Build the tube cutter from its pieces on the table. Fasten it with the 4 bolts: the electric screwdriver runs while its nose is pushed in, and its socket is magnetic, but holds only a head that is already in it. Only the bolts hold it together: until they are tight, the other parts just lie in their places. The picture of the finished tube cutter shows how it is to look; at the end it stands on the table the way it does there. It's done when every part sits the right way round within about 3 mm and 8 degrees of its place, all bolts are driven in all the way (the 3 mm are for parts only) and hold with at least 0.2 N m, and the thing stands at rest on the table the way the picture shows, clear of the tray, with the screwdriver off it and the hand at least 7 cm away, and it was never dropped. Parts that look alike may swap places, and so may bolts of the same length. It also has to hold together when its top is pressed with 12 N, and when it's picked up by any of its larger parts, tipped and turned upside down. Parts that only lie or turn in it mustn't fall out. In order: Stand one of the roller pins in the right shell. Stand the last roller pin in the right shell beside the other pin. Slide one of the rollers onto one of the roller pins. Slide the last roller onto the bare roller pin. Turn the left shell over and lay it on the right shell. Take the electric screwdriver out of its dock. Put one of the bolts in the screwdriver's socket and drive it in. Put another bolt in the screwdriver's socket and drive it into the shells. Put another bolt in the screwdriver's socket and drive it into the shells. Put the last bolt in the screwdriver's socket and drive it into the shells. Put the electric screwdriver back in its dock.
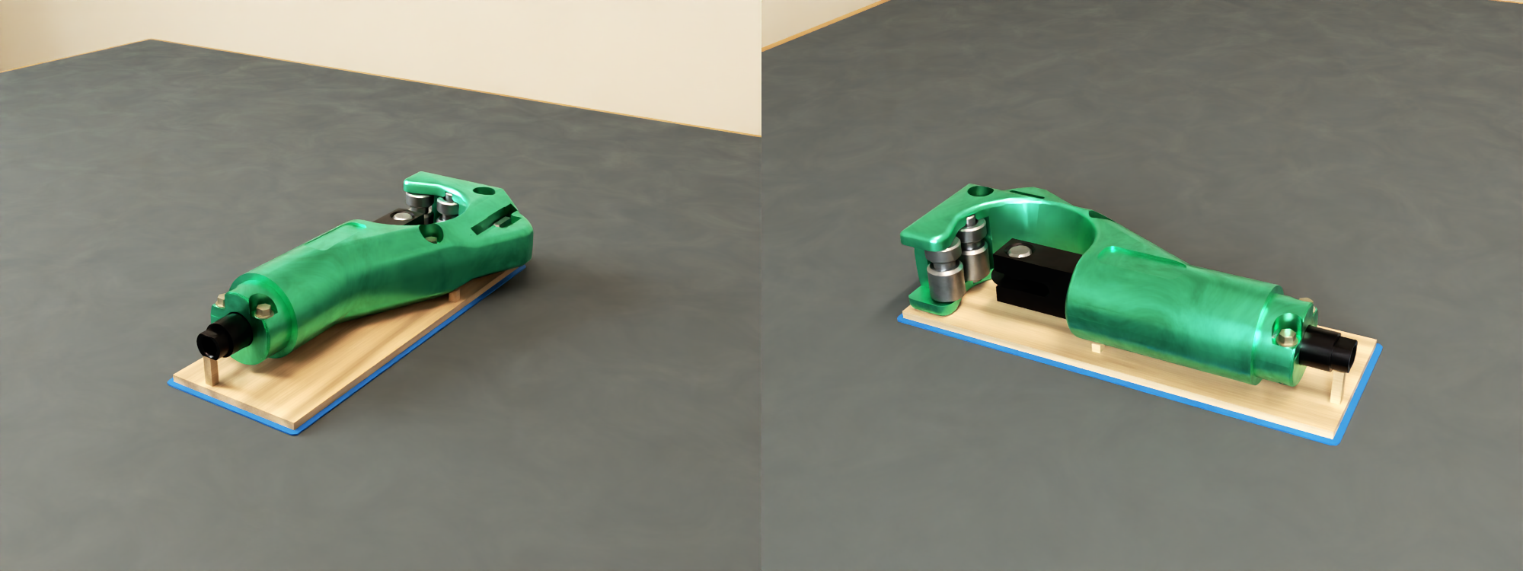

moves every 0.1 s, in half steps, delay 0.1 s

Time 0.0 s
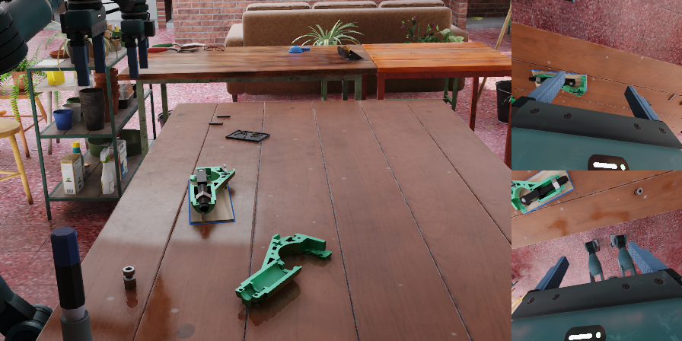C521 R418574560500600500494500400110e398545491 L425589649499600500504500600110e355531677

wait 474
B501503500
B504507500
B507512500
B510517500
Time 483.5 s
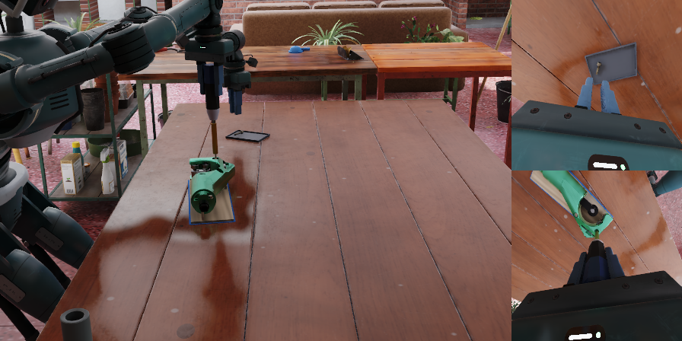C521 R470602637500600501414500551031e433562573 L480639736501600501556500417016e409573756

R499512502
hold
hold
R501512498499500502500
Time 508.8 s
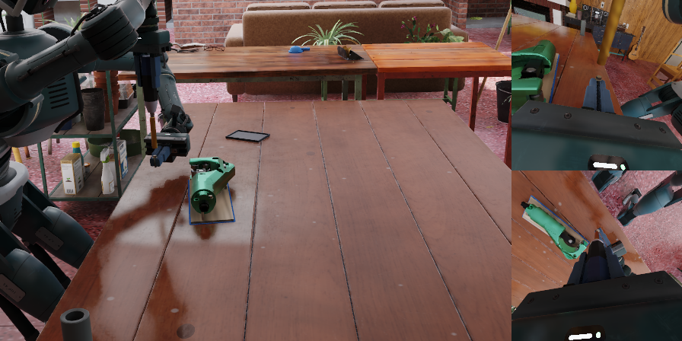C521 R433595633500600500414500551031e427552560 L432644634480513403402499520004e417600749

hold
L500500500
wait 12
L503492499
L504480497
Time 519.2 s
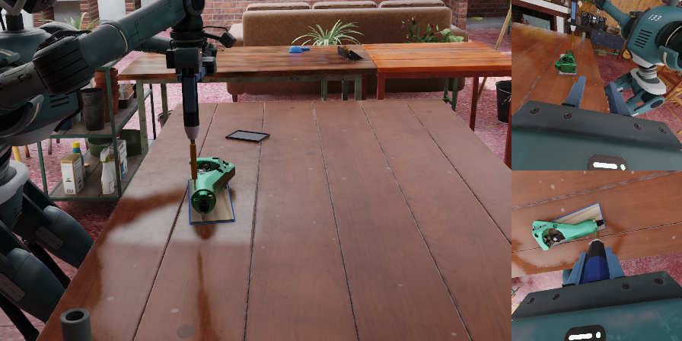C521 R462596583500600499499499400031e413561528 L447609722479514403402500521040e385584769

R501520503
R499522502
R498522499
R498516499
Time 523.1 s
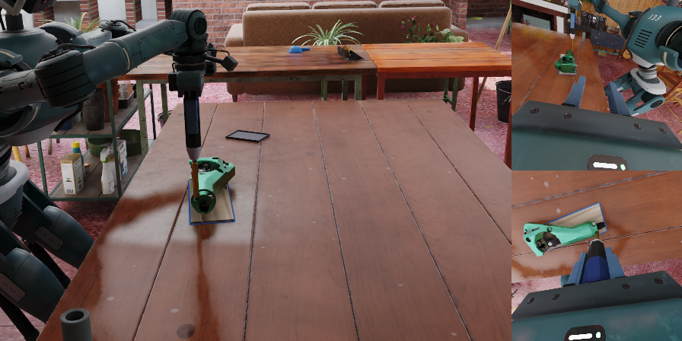C521 R462608584500600499499499400031e414567527 L446609722479514403402500521040e385584769

hold
hold
hold
hold
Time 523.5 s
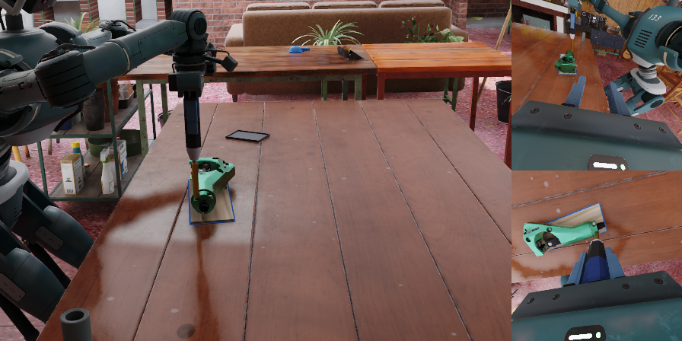C521 R462608584500600499499499400031e414567527 L446609722479514403402500521040e385584769

R500514500
hold
hold
hold
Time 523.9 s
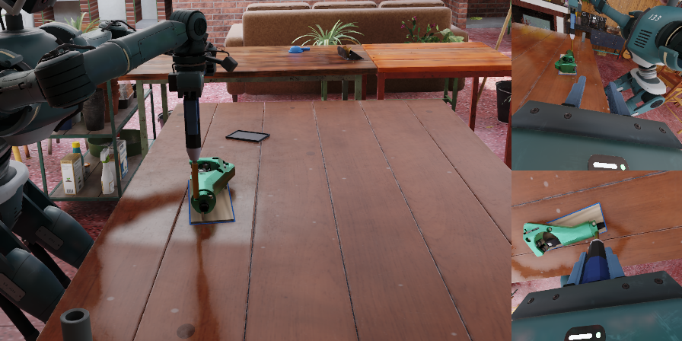C521 R462608584500600499499499400031e414567527 L446609722479514403402500521040e385584769

hold
R502514501
hold
hold
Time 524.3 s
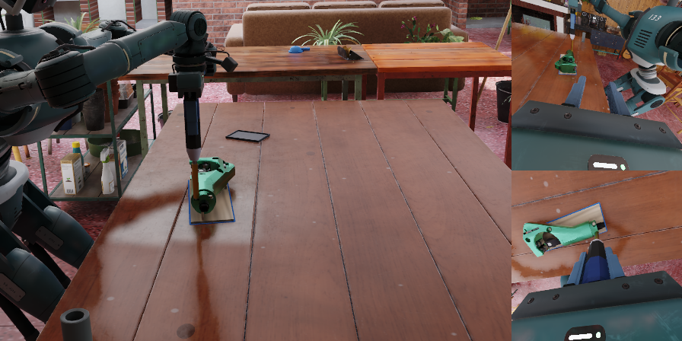C521 R462608584500600499499499400031e414567527 L446609722479514403402500521040e385584769

hold
R500514500
hold
hold
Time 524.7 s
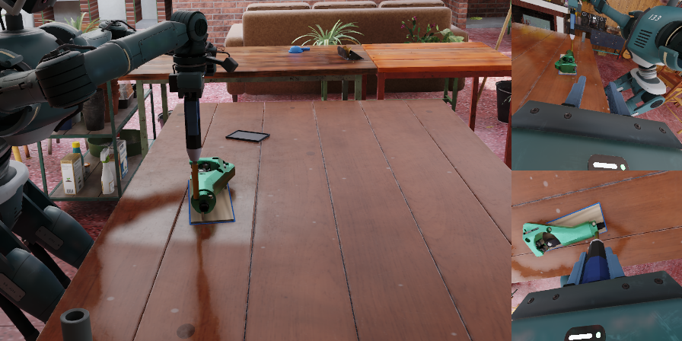C521 R462609584500600499499499400031e414567527 L446609722479514403402500521040e385584769

hold
hold
R500514500
hold
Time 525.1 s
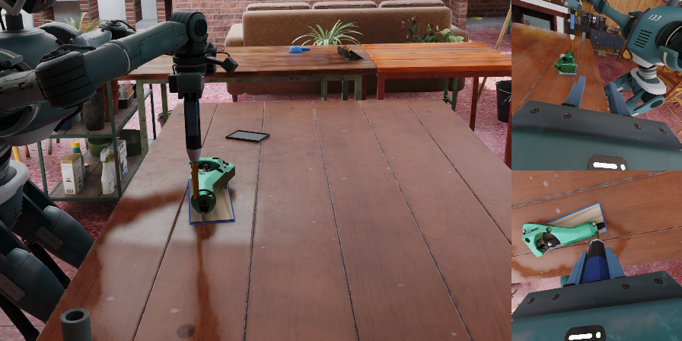C521 R462609584500600499499499400031e414567527 L446609722479514403402500521040e385584769

hold
hold
hold
R500514500
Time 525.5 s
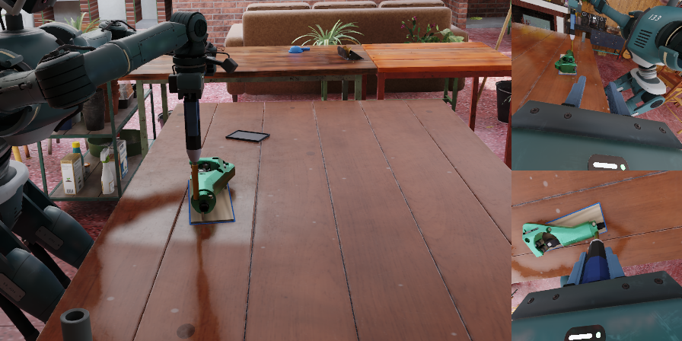C521 R462609584500600499499499400031e414567527 L446609722479514403402500521040e385584769

hold
hold
hold
R502514501
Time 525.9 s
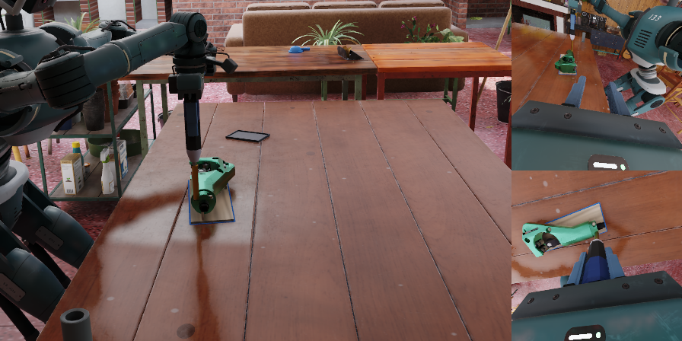C521 R462609584500600499499499400031e414568527 L446609722479514403402500521040e385584769

hold
hold
R500514500
hold
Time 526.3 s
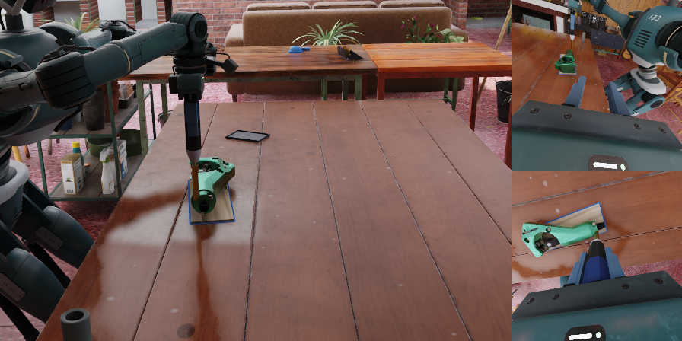C521 R462609584500600499500499400032e414567527 L446609722479514403402500521040e385584769

hold
hold
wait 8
R502512501
R500506500
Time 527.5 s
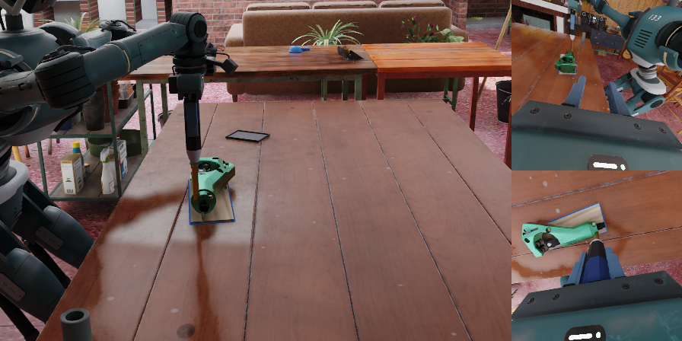C521 R462609584500600499499499400032e414568527 L446609722479514403402500521040e385584769

R500498500
R502486501
R504472502
R501452503
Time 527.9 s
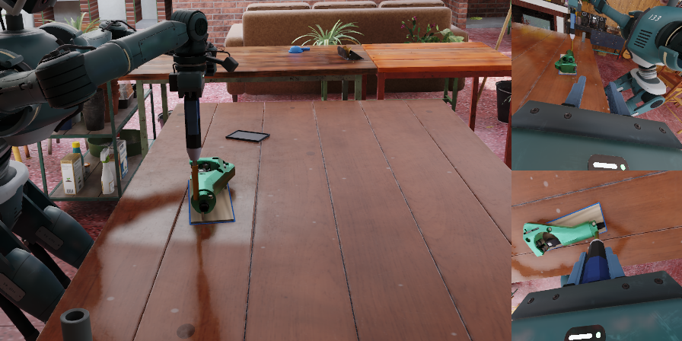C521 R462608583499600499499499400032e414567527 L447609722479514403402500521040e385584769

R498442504
R497454501
R498472499
R498486499
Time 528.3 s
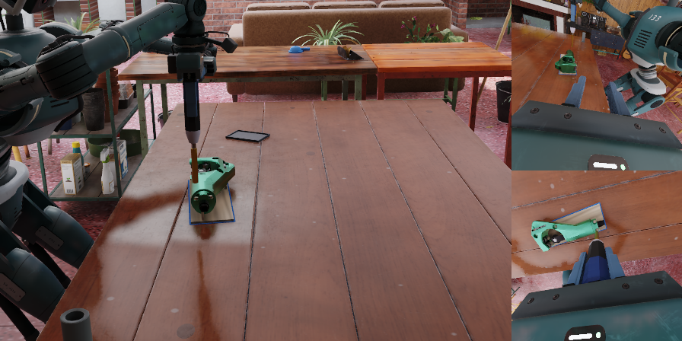C521 R462598584499600499499499400032e414564528 L447609722479514403402500521040e385584769

hold
hold
R500498500
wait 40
B500497500
B500491500
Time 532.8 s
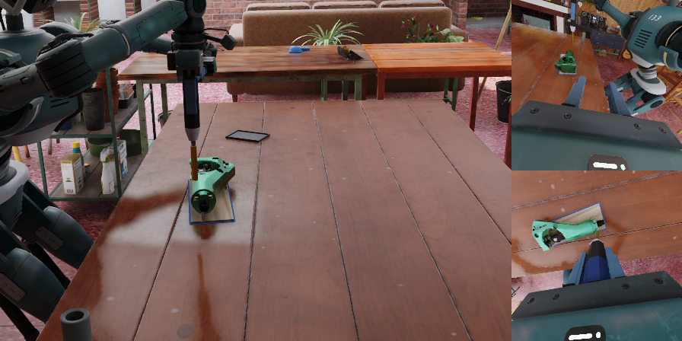C521 R462597584500600499499499400032e414563529 L447609722479514403402500521040e385584769

B500483500
R499498497501500498500 B500476501
B500470501
B500468501
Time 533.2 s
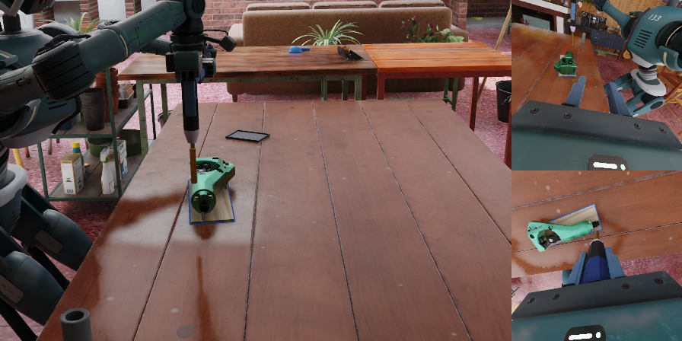C521 R462597578500600499499499400032e414563522 L446609716479514403402500521040e385584763

B500467500
B500469501
B500474501
B500481501
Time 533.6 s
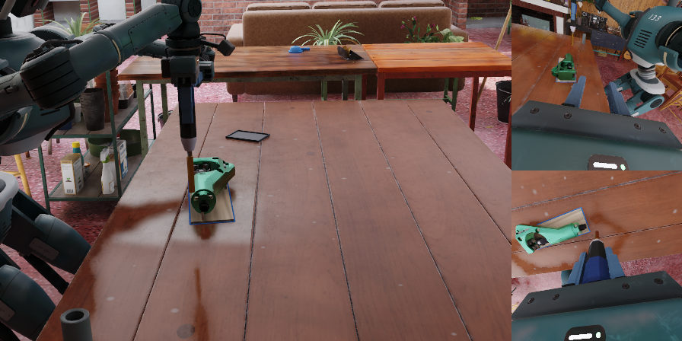C521 R462597564500600500500500400032e413563509 L446609702479514403402500521040e384584750

B500488500
R501498503
hold
hold
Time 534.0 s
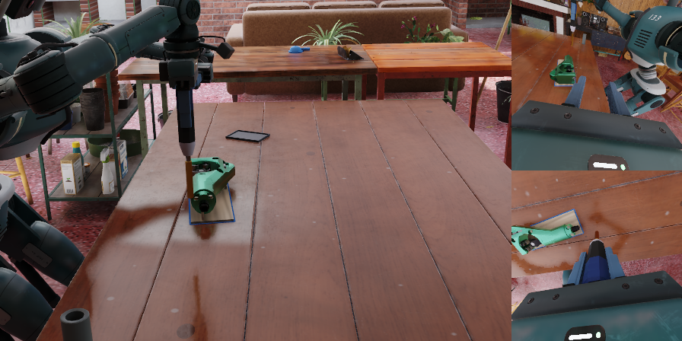C521 R461597558500600500500500400032e413563503 L445609696479514403402500521040e383584744

hold
hold
hold
hold
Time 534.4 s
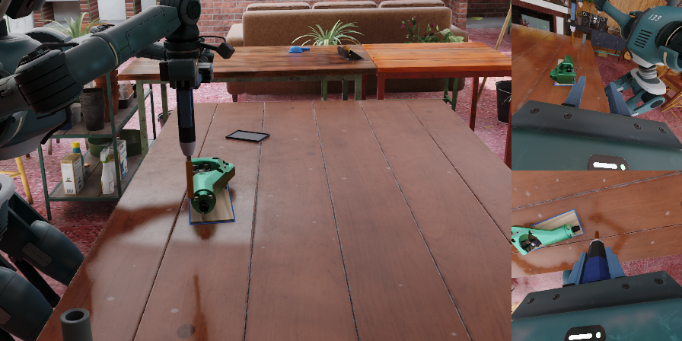C521 R462597559500600500500500400032e413563504 L445609697479514403402500521040e383584744

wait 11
R499498497
R496496489500504500500
R491494473500510500500
R484492452500520500500e463488470
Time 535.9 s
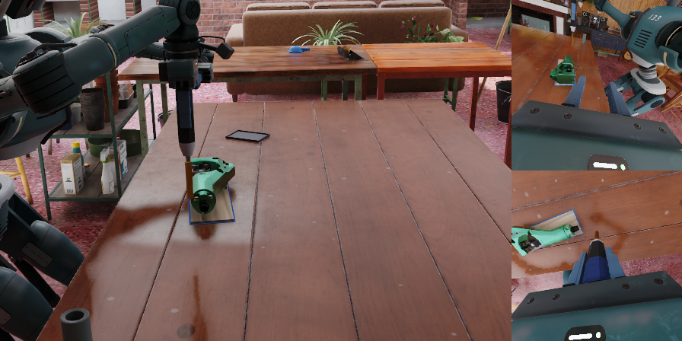C521 R461597558500600500498500400032e413563503 L445609697479514403402500521040e383584744

R478490428500526500500
R475488411500532500500
R474488401500536500500e441510452
R472488396499536502500
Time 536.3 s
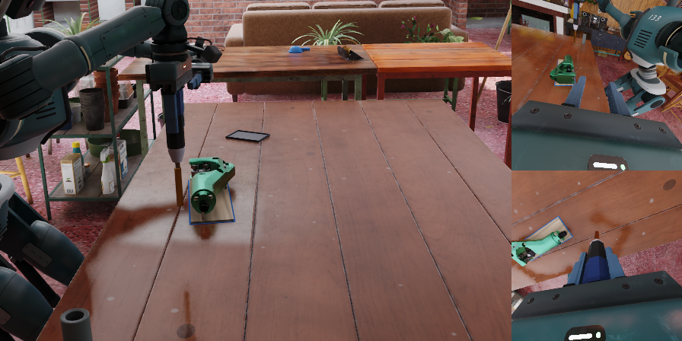C521 R457595542501600500478500402032e404563495 L445609697479514403402500521040e383584744

R471490393499536502500
R471492393500536500500
R470492395500538500500
R472490396500538500500
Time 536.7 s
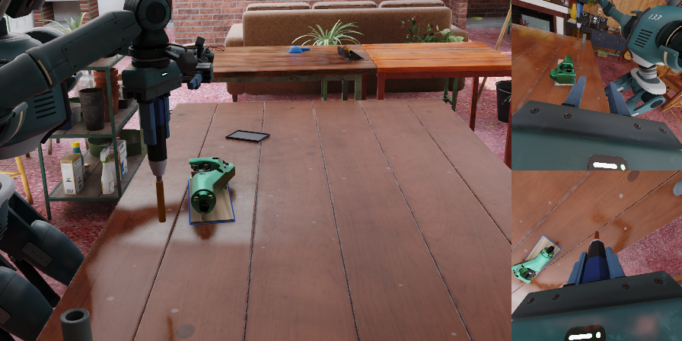C521 R452594520500600500453500412032e391567486 L445609697479514403402500521040e383584744

R475488395499536502500e452512480
R475488395500536500500e452500485
R473488399500536500500e452494489
R472488401498536499500e457490492
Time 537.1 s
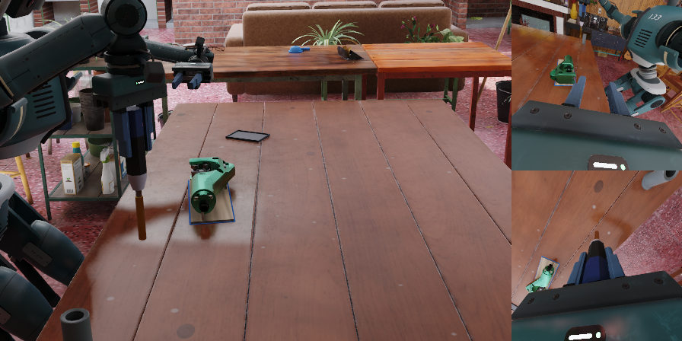C521 R446592497500600500431500427032e381570481 L445609697479514403402500521040e383583744

R474488401497536501500e464488495
R475488400499536502500e472488497
R475488398500538500500e480488499
R475486398498538499500
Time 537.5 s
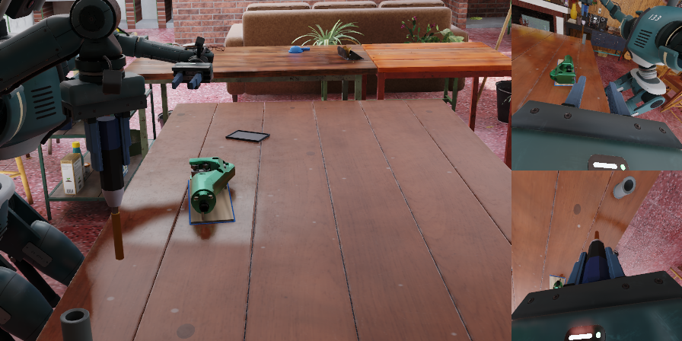C521 R441590476499600501415500448032e373568480 L445609697479514403402500521040e383584744

R475486398498536499500e496486504
R475486398497536501500
R475486402497534501500
R478494419497530501500
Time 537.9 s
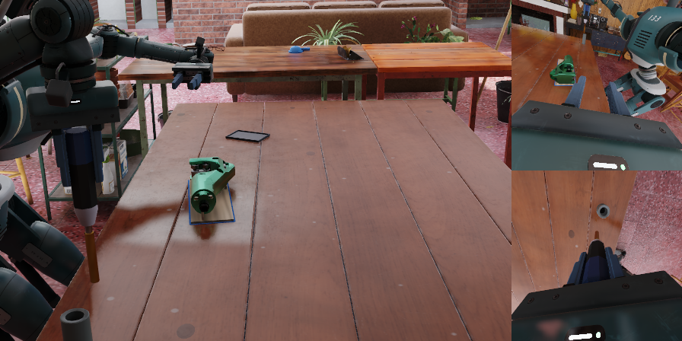C521 R436588454500600500404500472032e371566481 L445609697479514403402500521040e383584744

R482504437498524499500
R489516459498516499500
R497528476
R501542489
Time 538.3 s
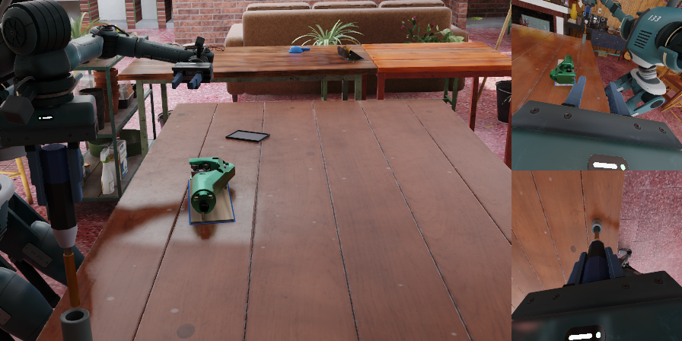C521 R432591442500600500401500487032e373564481 L445609697479514403402500521040e383584744

R501554498
R501564503500502500500
R501570503
R500570500
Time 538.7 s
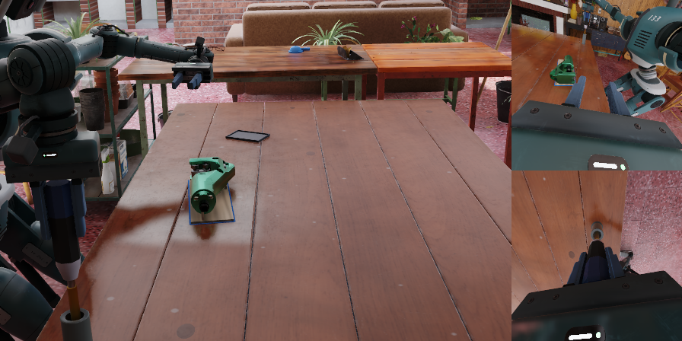C521 R433603442500600500401500488032e371571479 L445609697479514403402500521040e383584744

R500562500
R498548499
R499532497
R500520500
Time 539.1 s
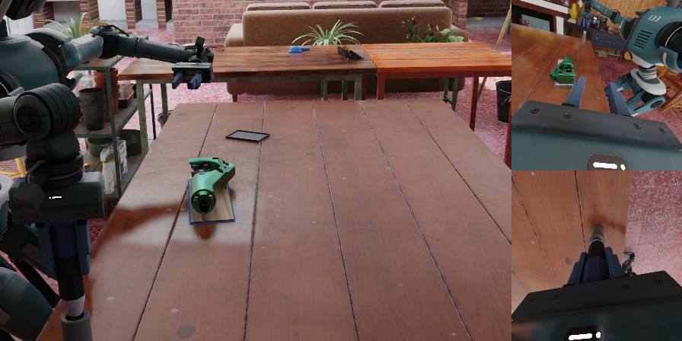C521 R432616441500600500401500488032e367577478 L445609697479514403402500521040e383584744

R500512500
R497506501
R500502500
hold
hold
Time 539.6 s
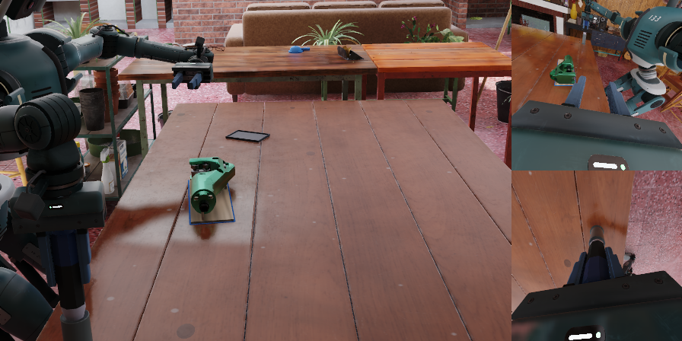C521 R432618441500600500401500488032e367578478 L445609697479514403402500521040e383584744

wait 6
R500502500500500500508
hold
R500504500500500500514
R500504500500500500512
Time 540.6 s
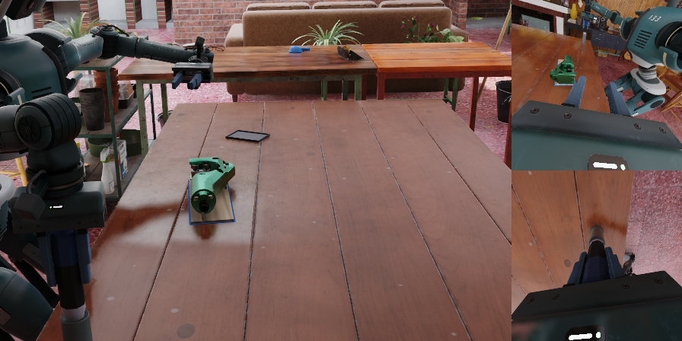C521 R432618441500600500401500488036e367578478 L445609697479514403402500521040e383584744

hold
hold
R500500500500500500508
hold
R500498500
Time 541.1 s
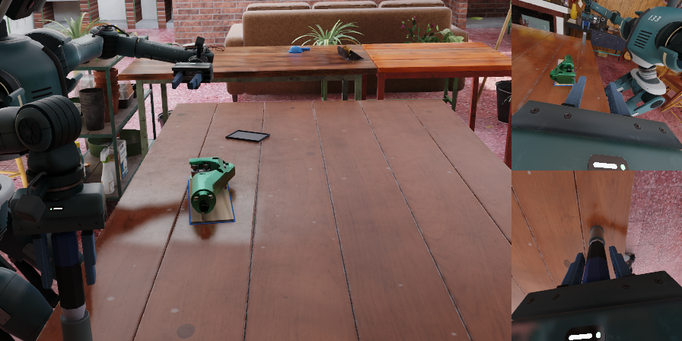C521 R432619441500600500401500488050e367578478 L445609697479514403402500521040e383584744

R502486501
R502468501
R500446500
R496430498
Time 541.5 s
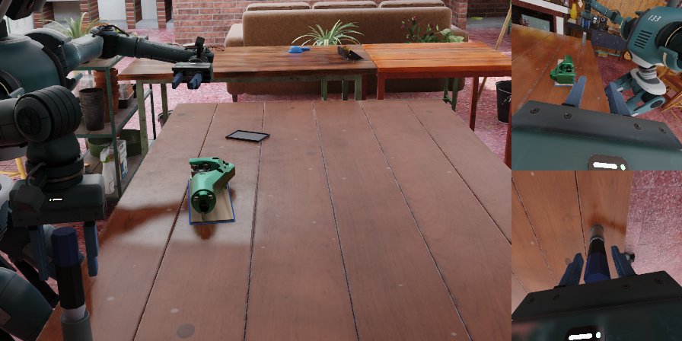C521 R432614441500600500401500488052e367577478 L445609697479514403402500521040e383584744

R498422499
R500424500
R502440501
R502462501
